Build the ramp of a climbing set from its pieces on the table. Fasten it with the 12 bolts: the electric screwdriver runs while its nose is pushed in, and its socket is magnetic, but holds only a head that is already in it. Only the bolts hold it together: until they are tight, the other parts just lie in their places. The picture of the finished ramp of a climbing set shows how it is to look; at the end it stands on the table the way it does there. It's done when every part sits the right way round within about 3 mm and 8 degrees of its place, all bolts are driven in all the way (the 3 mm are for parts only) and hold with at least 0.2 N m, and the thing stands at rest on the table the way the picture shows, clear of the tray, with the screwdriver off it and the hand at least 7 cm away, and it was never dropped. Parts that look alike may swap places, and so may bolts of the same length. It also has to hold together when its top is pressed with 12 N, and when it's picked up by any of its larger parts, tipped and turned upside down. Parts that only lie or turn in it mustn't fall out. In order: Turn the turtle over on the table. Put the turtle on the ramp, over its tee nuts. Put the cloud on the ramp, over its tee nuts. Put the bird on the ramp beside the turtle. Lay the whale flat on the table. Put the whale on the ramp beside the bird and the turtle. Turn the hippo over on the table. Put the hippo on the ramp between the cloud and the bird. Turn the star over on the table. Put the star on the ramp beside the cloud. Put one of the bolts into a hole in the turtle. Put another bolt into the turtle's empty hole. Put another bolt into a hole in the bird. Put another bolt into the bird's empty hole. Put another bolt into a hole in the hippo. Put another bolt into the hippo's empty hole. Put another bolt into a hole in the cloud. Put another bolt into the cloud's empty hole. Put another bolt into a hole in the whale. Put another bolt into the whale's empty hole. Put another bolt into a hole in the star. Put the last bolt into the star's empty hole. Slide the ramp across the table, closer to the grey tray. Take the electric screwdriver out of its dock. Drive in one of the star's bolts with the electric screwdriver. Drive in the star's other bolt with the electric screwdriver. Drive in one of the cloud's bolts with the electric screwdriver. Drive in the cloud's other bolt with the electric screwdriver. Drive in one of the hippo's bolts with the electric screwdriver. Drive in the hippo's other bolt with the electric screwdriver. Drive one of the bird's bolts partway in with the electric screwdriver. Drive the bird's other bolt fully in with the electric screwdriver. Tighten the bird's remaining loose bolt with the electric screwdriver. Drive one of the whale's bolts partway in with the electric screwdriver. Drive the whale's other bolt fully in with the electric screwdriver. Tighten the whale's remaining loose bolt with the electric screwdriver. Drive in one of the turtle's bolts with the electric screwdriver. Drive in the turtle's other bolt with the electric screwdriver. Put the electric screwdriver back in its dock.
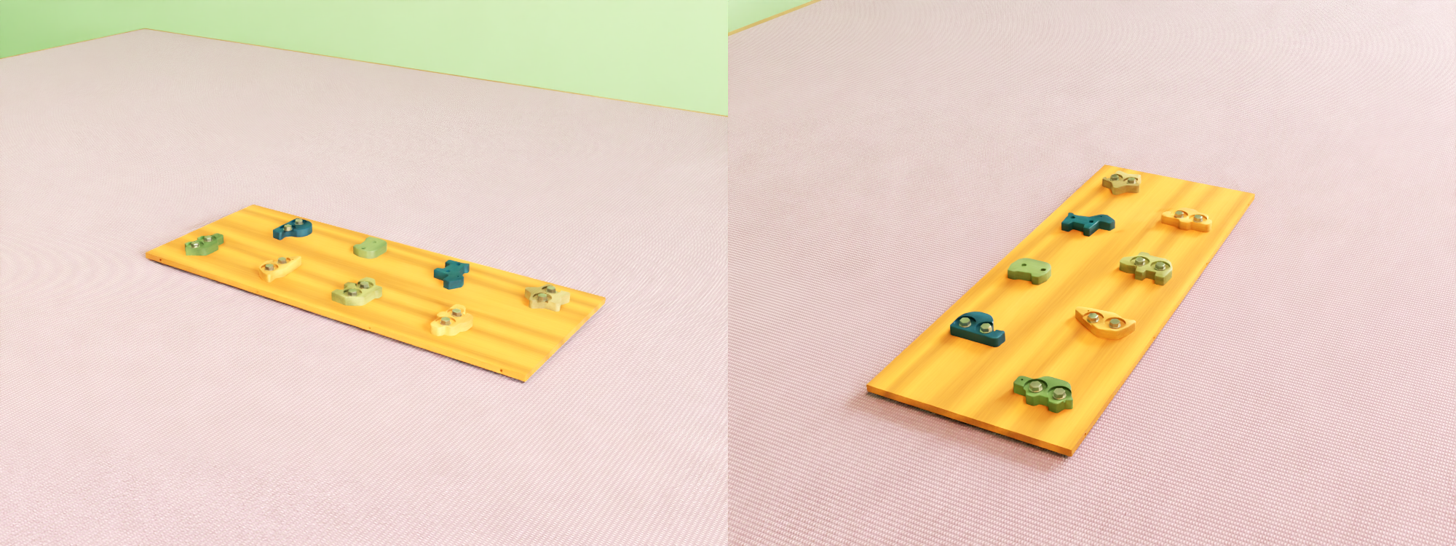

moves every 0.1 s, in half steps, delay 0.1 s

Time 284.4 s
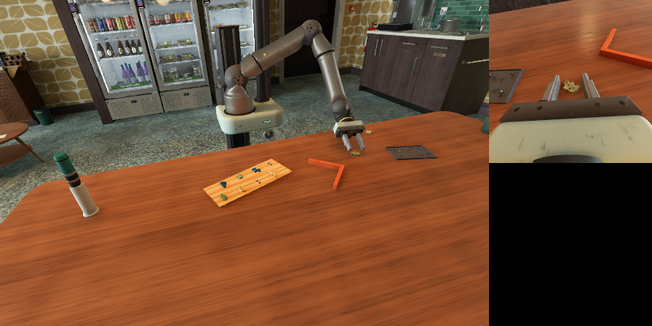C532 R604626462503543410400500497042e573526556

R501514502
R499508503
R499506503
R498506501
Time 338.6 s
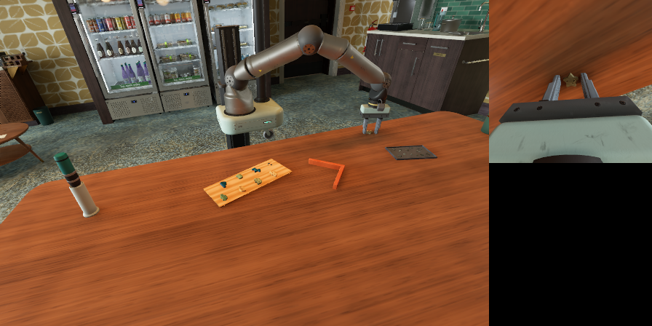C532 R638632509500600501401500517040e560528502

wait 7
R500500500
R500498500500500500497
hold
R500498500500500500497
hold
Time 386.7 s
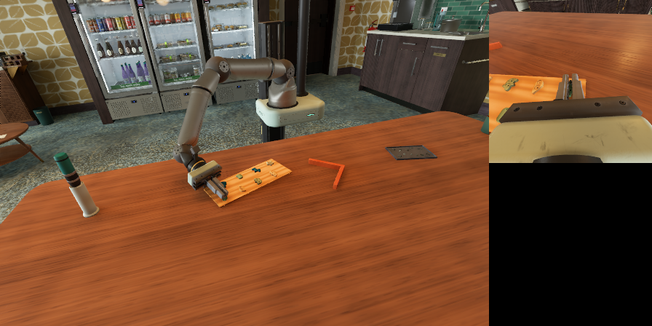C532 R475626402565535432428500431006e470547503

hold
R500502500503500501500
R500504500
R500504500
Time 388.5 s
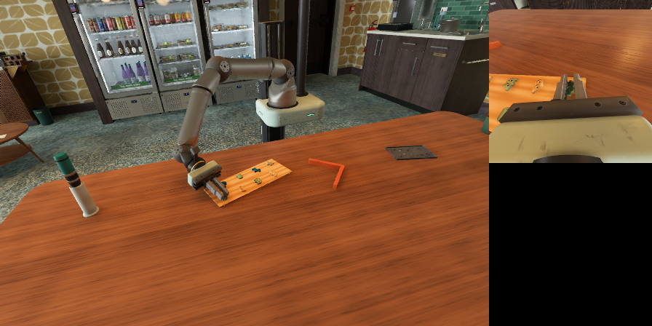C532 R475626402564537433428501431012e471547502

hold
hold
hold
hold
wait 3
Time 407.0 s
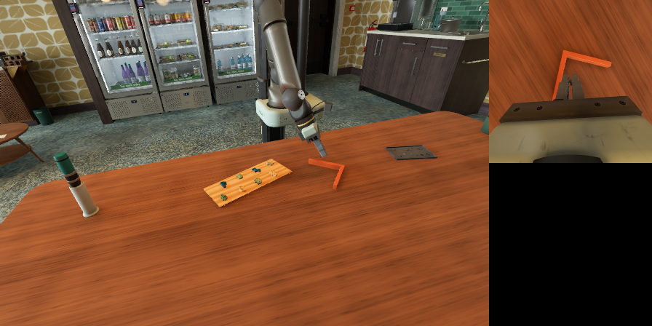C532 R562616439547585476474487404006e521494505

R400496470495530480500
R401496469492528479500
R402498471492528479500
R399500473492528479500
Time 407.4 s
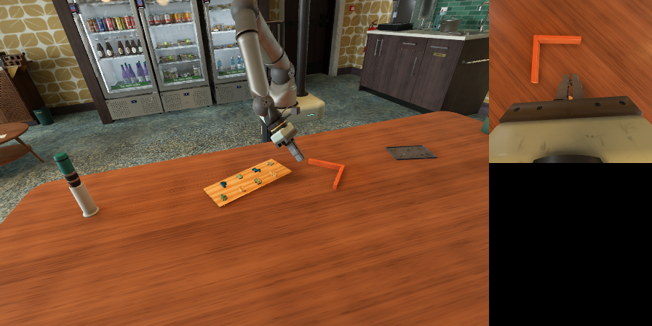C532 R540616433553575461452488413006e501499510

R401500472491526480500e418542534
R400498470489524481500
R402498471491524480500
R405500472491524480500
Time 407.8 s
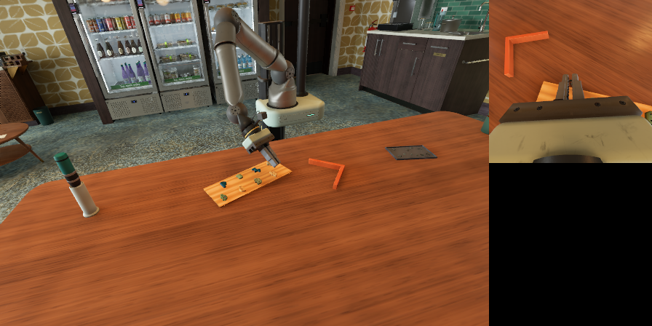C532 R518615426554564445434491425006e483508516

R402500471489524481500
R400498470487522482500
R404500470488518484500e452552521
R410502472488518484500
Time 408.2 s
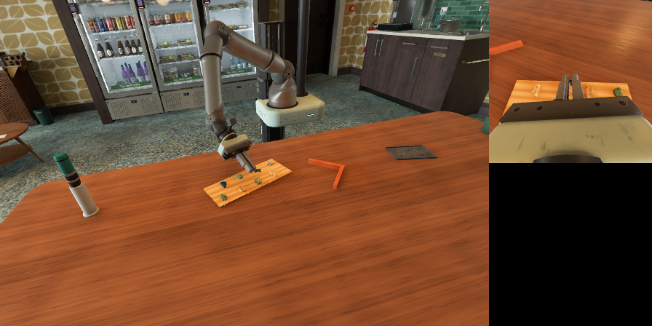C532 R499615421552553433423496436006e472518521

R426512476486514485500
R443522482487508489500
R460528486488504491500
R470526492489502493500
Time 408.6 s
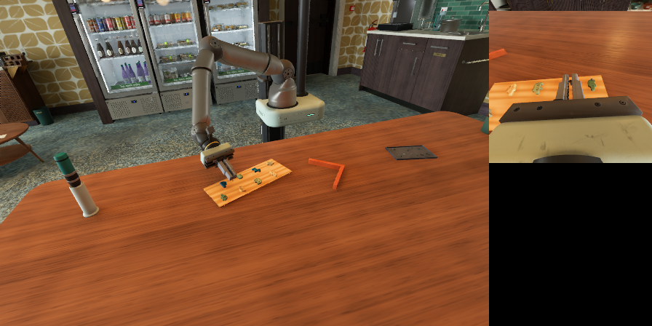C532 R481618415551539423417499445006e463531523

R482518497
R495506499497500499500
hold
hold
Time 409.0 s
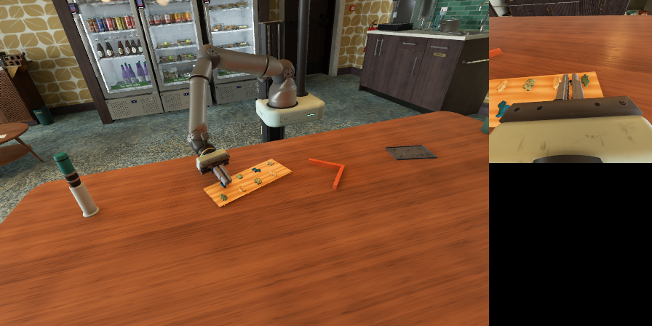C532 R478621414552535422417499445006e460538524

R500500500
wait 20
R495502491
R492502482
R488504475
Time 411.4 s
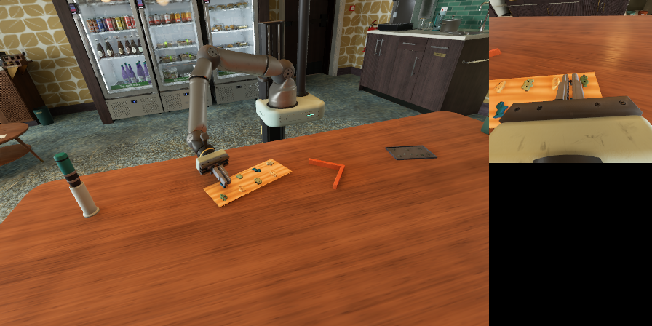C532 R477622413552534422417499445006e460539523

R483504471502500499500
R484506472
R486508476
R490508483
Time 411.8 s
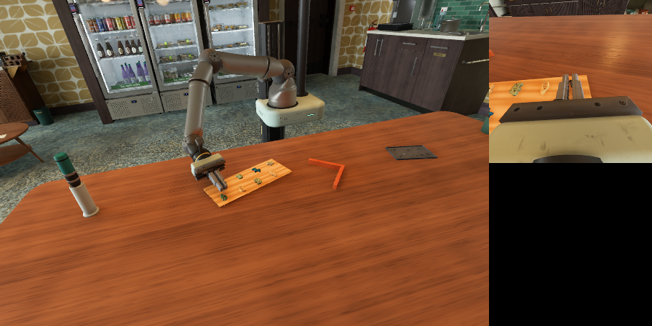C532 R474623407552535422417500445006e462542518

R495512491
R499510498
hold
hold
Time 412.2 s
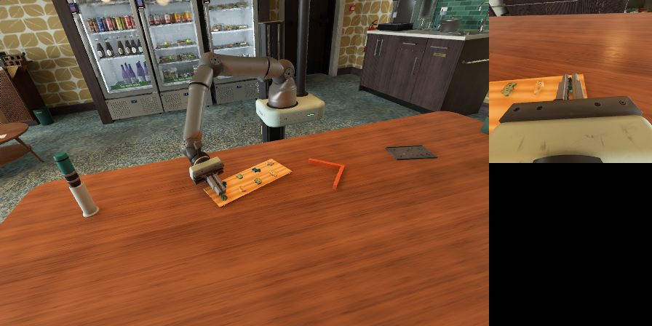C532 R473625405552535422417500445006e462544516

hold
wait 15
R500500500502502496500
R500500500506502494500
R500502500
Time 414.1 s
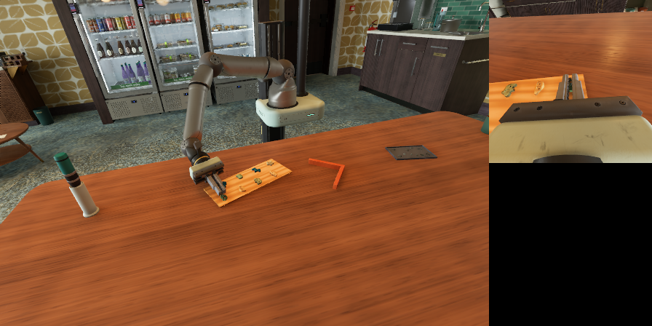C532 R473625405552535422416502446006e462544516

R500504500
R500506500
R500506500
hold
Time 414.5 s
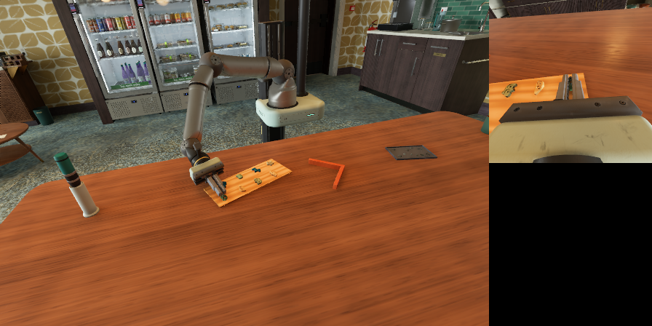C532 R473626405552536422416504446006e463544515

hold
hold
hold
hold
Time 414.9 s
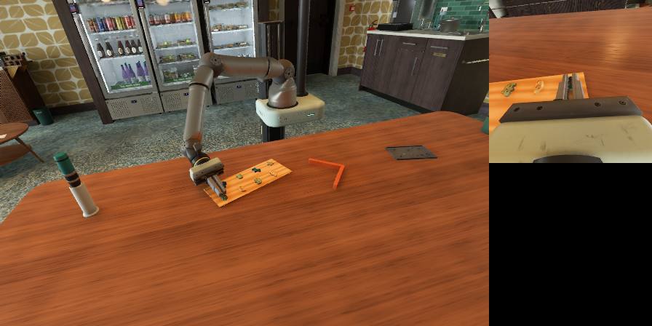C532 R473626405552536422416503446006e463545515

hold
hold
hold
hold
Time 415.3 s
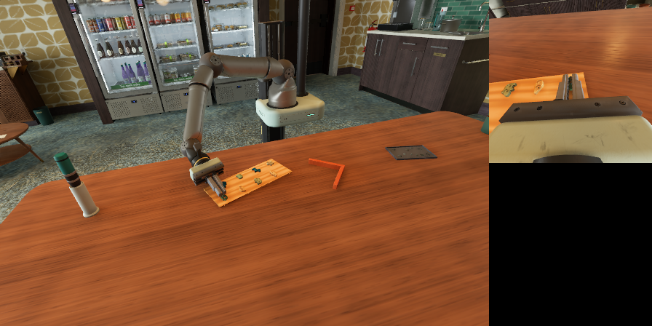C532 R473626405552536422416503446006e463545515

hold
hold
hold
hold
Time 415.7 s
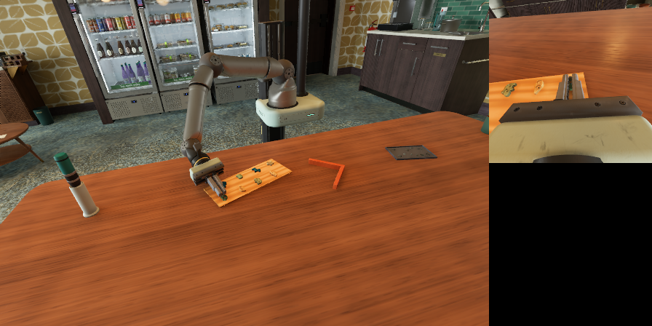C532 R473626405552536422416503446006e463545515

hold
hold
hold
hold
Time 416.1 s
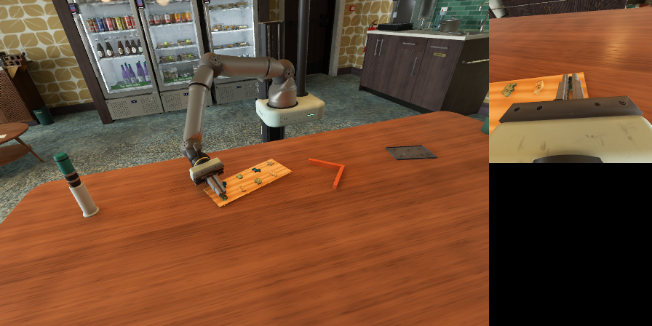C532 R473626405552536422416503446006e463545515

hold
hold
R500502500
R500504500
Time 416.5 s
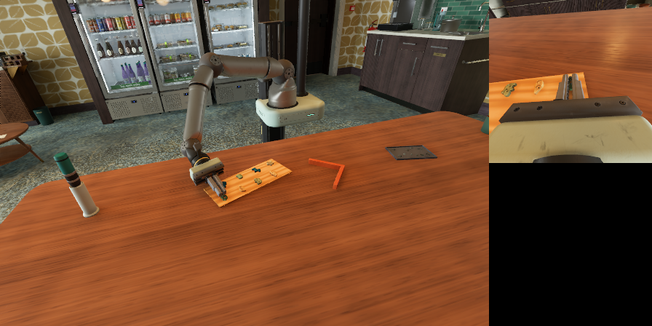C532 R473626405552536422416503446006e463545515

R500504500498500501500
hold
hold
hold
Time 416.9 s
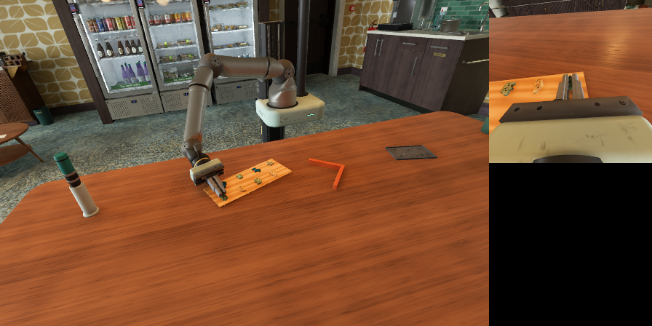C532 R473626405552535422416503446006e462545515

hold
hold
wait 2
R500500500501500502506
hold
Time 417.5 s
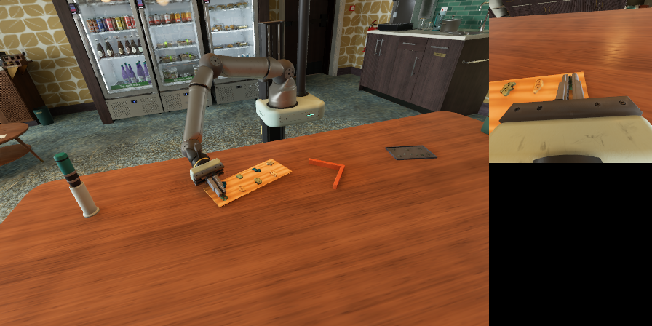C532 R473626405552535422416503446006e462545515

hold
hold
hold
hold
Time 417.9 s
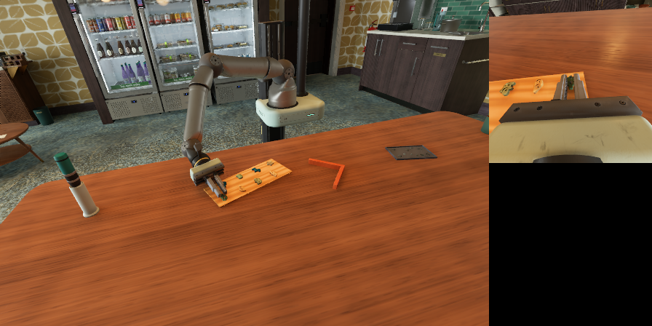C532 R473626405551536422416502446012e463545515

hold
hold
hold
hold
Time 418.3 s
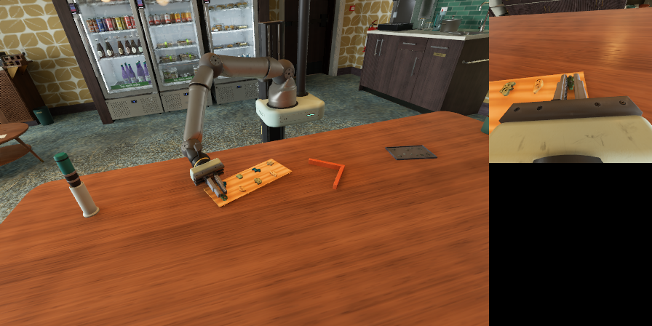C532 R473626405551536422416502446012e463545515

hold
hold
hold
hold
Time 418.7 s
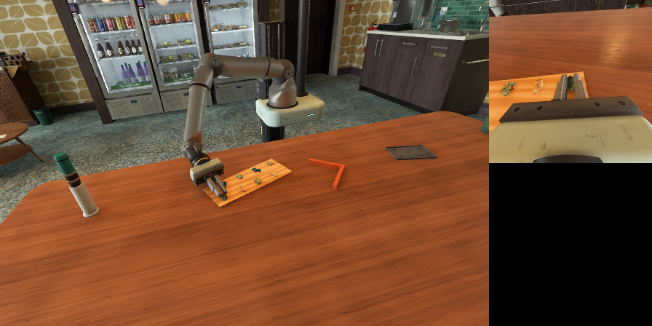C532 R473626405551536422416502446012e463545515

R499492505
R496482509503500501500
R496466514512498509500
R498456517521496520503
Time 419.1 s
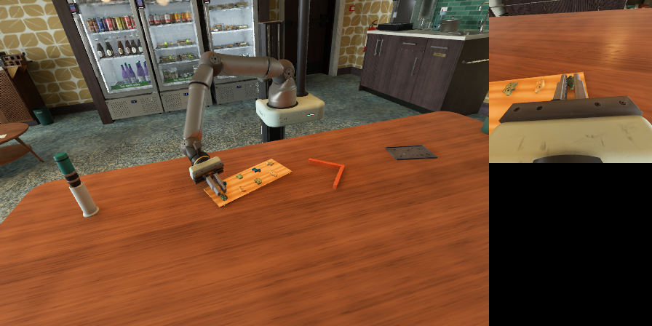C532 R473624406551537422416502446012e463543516

R526460522512482537500
R564478527497462550495
R590492528485450557500
R600496530478444557500
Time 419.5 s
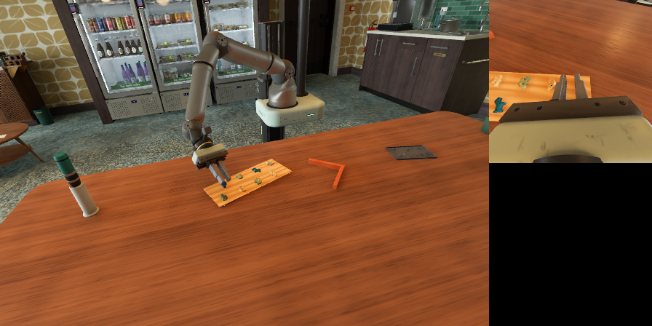C532 R477617410549553431423490437015e471525515

R600500530476440554500
R598500529476438551500
R595500528475434549500e523472496
R593500529474432547500
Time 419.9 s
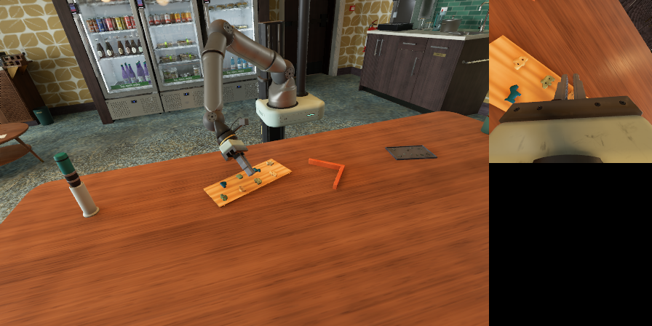C532 R501617418552565444475449418010e477516515

R594502531473432546500
R597500532472430544500
R597500532473426541500
R595502528474424538500
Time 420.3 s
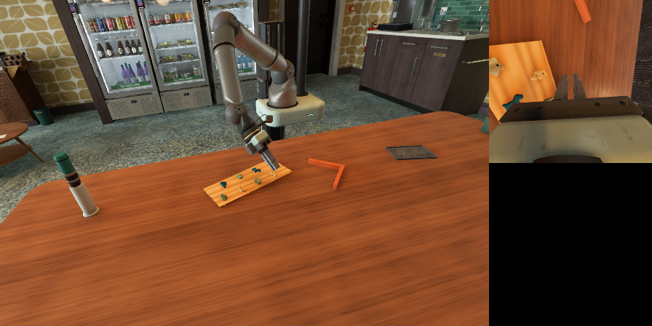C532 R519617424553572456530435430010e483510513

R597502527473422537500
R598502529472420535500
R599502531472420532500
R597500532473418529500
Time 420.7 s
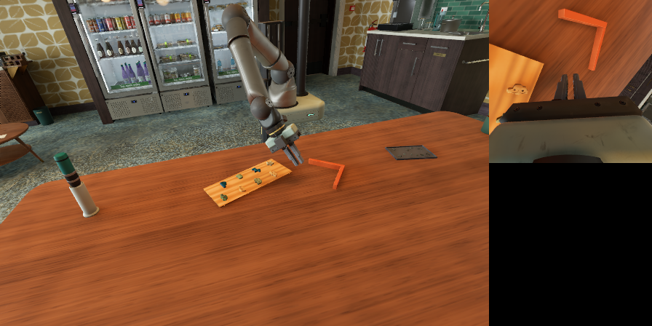C532 R543617431552581472581443485010e493506508

R597502532472416528500
R597504532473414525500
R598504533475414524500
R599502531474412522500
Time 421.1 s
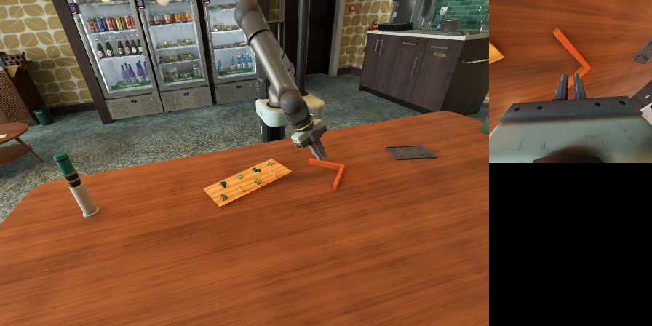C532 R565618438547587487579465550010e505503502

R599498531474410520500
R599496531476410519500
R598498533478410518500
R600500532479410515500
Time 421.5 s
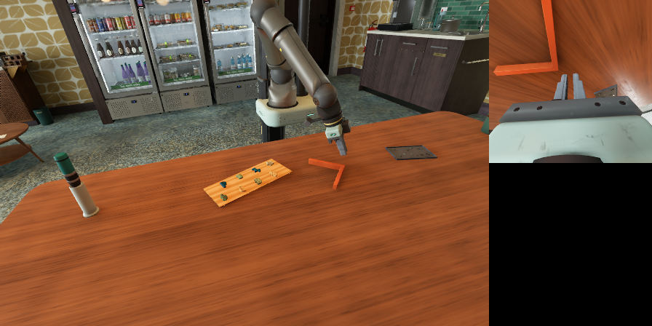C532 R587618445538593498530489595010e520502496

R597502532480408514500
R596504530482408513500e560530468
R597502532484408512500
R597500532485408511500
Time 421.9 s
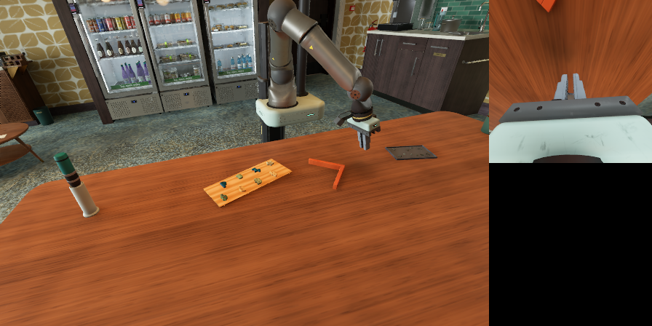C532 R606618451527596505470503595010e534506489

R599500531487408510500
R597502527489408509500
R596500525489408509500
R597500527491410508500
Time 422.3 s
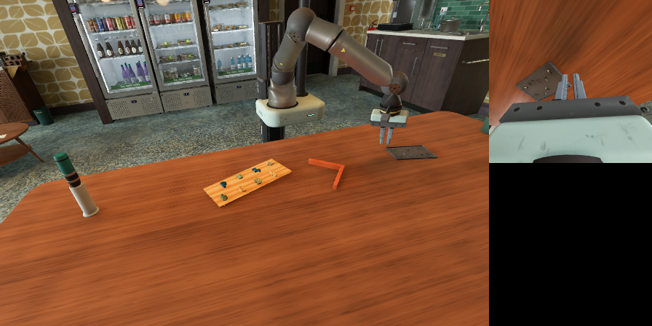C532 R630618458511599510410506543010e550515483

R592506527493414508500
R583514523495422507500
R558526517499446505500
R529536511499474503500
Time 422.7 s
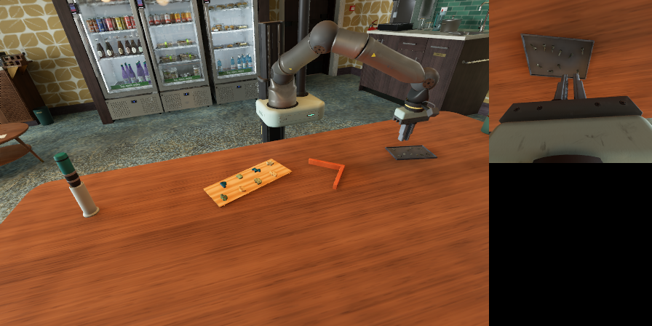C532 R650619464499600508402501479010e569526481

R509528504
R503512501
hold
hold
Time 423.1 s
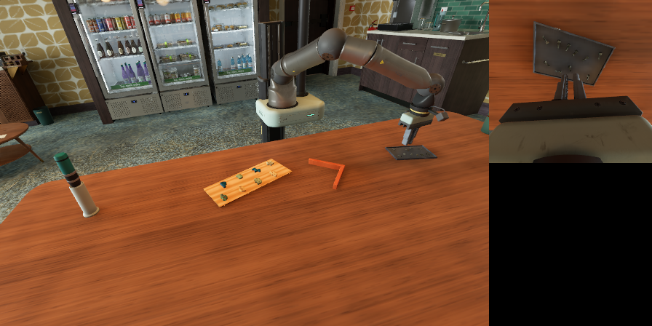C532 R654625465496600508405499468010e575530480

hold
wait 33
R501502497
R505510488
R509518479
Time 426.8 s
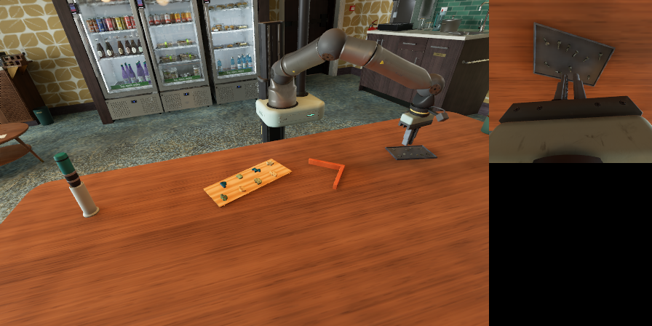C532 R654625465497600508405499468010e575531480

R508522477
R505520481
R501516490e500518493
R499512498
